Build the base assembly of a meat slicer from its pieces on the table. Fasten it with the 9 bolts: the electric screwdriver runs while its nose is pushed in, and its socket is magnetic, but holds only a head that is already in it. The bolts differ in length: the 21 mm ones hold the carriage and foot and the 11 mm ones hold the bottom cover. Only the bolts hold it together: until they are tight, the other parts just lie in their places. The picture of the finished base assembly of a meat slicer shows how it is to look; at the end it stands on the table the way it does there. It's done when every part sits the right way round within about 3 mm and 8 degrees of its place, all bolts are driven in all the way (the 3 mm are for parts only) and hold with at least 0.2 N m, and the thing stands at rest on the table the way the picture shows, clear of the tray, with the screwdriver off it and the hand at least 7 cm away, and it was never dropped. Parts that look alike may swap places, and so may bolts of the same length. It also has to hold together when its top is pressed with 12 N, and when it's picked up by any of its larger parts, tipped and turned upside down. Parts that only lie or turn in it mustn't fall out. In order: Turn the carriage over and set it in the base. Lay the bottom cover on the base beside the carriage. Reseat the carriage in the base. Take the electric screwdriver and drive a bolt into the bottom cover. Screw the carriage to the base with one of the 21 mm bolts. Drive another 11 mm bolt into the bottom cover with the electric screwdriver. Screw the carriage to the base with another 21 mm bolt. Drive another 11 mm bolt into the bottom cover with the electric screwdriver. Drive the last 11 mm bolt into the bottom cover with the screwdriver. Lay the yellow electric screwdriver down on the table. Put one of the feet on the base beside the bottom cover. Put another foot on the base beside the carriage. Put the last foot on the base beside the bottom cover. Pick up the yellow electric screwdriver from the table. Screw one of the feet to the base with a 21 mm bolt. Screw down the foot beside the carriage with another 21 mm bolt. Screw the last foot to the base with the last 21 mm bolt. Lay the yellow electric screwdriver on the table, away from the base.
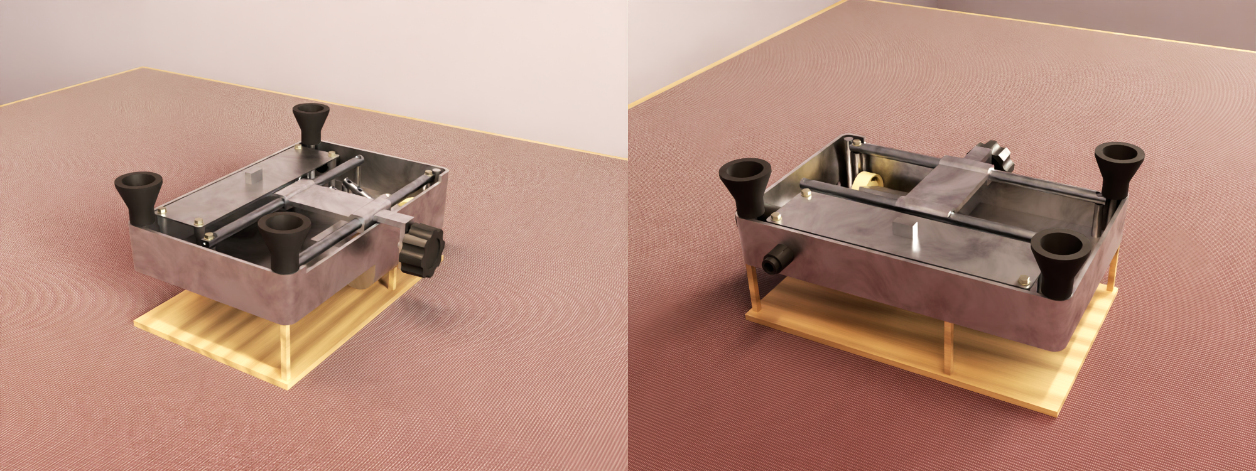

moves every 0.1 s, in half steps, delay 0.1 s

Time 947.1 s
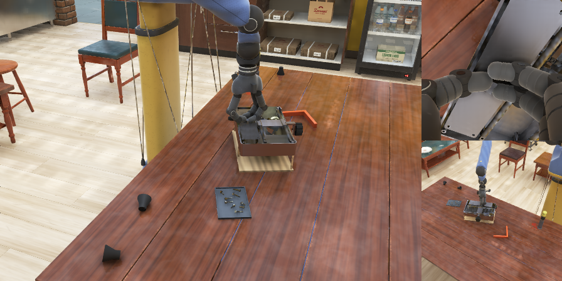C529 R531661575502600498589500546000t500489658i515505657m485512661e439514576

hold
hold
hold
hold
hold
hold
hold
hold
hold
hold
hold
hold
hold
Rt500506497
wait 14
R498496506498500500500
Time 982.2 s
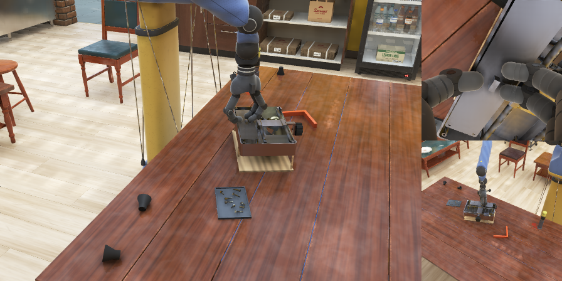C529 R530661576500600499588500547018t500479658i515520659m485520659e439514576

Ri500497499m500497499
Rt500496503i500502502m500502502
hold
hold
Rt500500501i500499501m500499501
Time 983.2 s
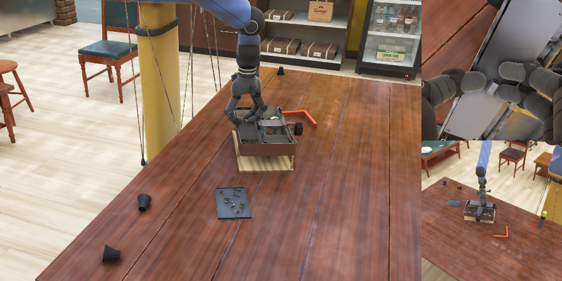C529 R530662577500600501589500545013t500481658i515517660m485517660e440514576

hold
hold
Rt500500501
Rm500501501
hold
hold
Ri500500501
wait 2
Rt500503499i500497499m500498499
Rt500506497i500495498m500495498
Rt500507497i500495498
Ri500496499m500496499
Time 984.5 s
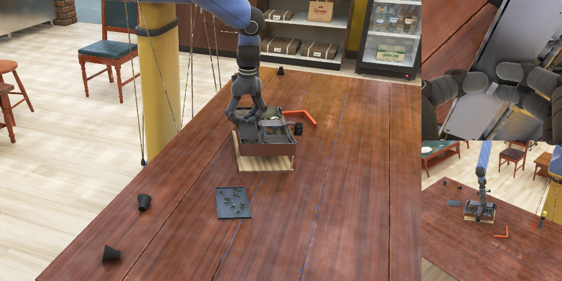C529 R530663576500600501589500545006t500485656i515514658m485514658e440515576

Rt500503499i500497500m500497500
R498498504t500502500m500497500
Rt500503500i500498500m500496500
Ri500497500m500496500
Rt500503499
Rt500504499m500495499
Ri500498500
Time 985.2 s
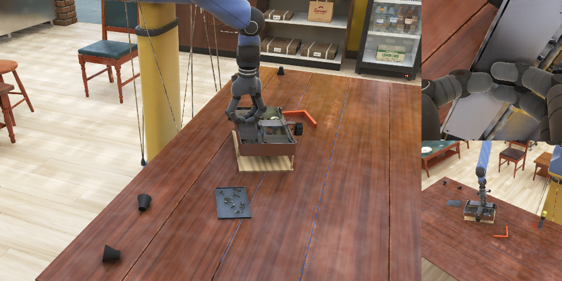C529 R530663576500600501589500545000t500489656i515507658m485511658e440515576

hold
Rt500505498m500494498
Ri500499499
hold
Ri500499500
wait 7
R500498502
R500494504
R500492502
R500490500t500505498i500499500m500494498
R500488498500500498500
R500490498t500505497i500498499
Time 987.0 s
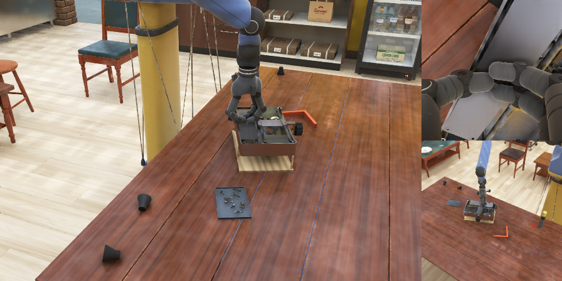C529 R530662576500600501589500545000t500491657i515506658m485510659e440514576

Rt500505497m500493497
hold
Rt500506497
hold
Rt500506496
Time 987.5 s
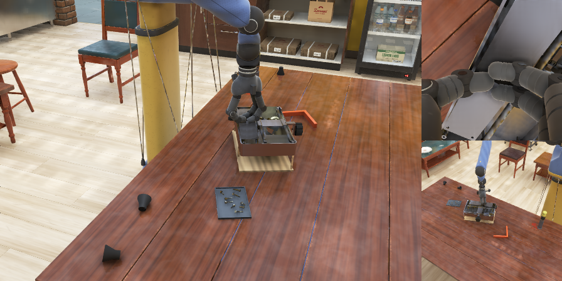C529 R530661576501600501589499545000t500491658i515505658m485510660e439514576

Ri500498499m500492496
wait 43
R498496502500498502500
R496496500498494506500
R496496500496492508500
hold
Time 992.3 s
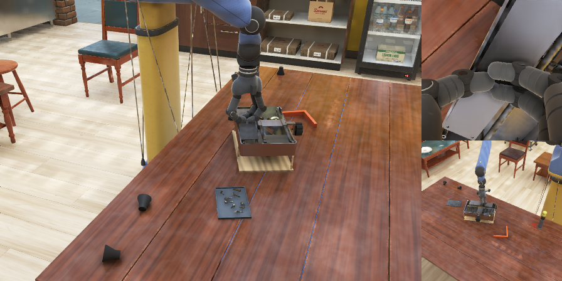C529 R530662575499600500588501547000t500491658i515505657m485510660e441514576

hold
hold
hold
hold
hold
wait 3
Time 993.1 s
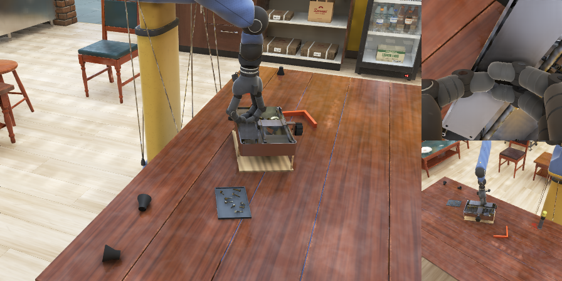C529 R530662575497600499587503549000t500491658i515505657m485510660e442515576

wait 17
Rt500506496
hold
hold
Rm500492497
hold
hold
hold
hold
hold
hold
hold
hold
hold
hold
hold
hold
Ri500498500
hold
hold
R500498504t500507495i500498499m500492496
R500502504500496500500
R500502502
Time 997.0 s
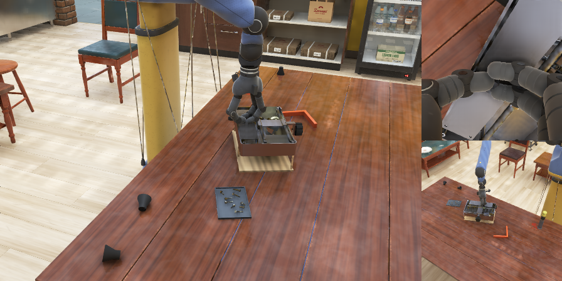C529 R530662575497600499587503549000t500491658i515504658m485510661e442515576

R498496502500500500500i500498499
hold
hold
hold
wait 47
R500494502
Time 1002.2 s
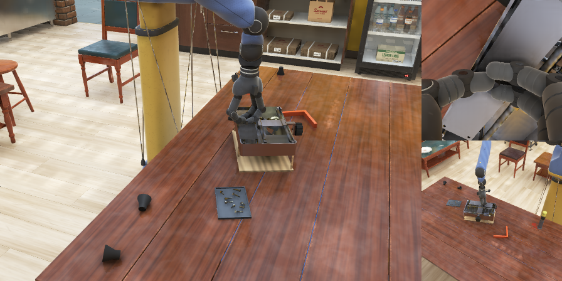C529 R530662575496600499586504550000t500492658i515503657m485509660e443515576

R498492504
R498492506498498500500t500507496
R498492506498496500500
R498494506500494498500
R498498504
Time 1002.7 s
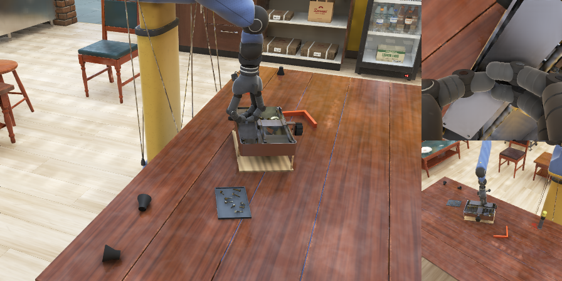C529 R530661576496600499585504552000t500492658i515503657m485509661e442515576

R498500502500498500500
hold
R500498502
hold
hold
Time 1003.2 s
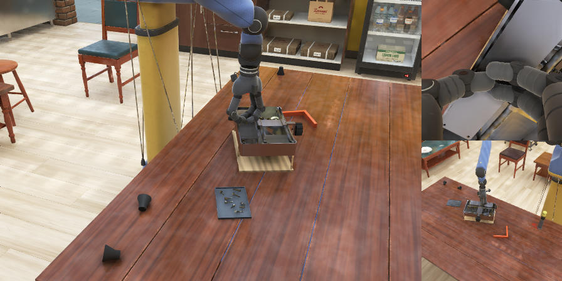C529 R530662576497600499585504553000t500492658i515503657m485509661e442515576

hold
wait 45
R500492502
R500490502
R500492500500498500500
hold
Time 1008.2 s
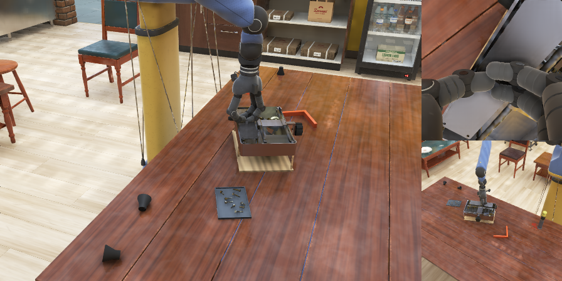C529 R530661576497600499585503553000t500492658i515503657m485509661e442515576

R500498502
R498500502
hold
hold
hold
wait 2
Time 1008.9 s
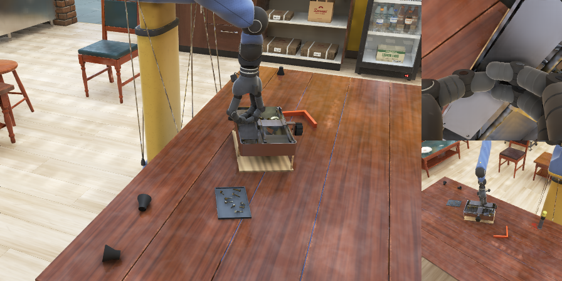C529 R530662575496600499584504554000t500492658i515503657m485509661e442515576

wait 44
R500494504
R500492504
R500492502500498500500
R498494502500496500500
R498498504
R500500504
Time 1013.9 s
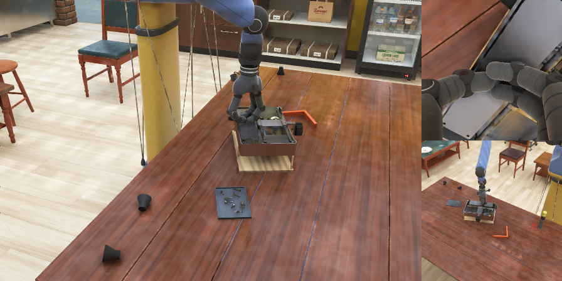C529 R530661576496600499583504555000t500492658i515503657m485509661e442515576

hold
hold
R498496502
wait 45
Rt500505497m500493497
Rt500502499i500499500m500497499
Rt500499500i500501500m500501500
Rt500498500i500502500m500502500
Rt500496500i500504500m500504500
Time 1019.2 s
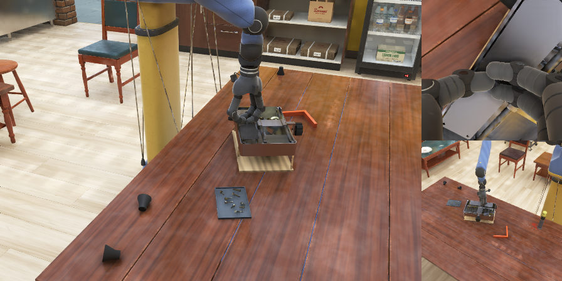C529 R530662576496600499583504555000t500492659i515503658m485510661e442515576

Rt500495500i500505500m500505500
Rt500491500i500511501m500509499
Ri500510502m500509499
Ri500508502m500506499
Ri500504501m500500499
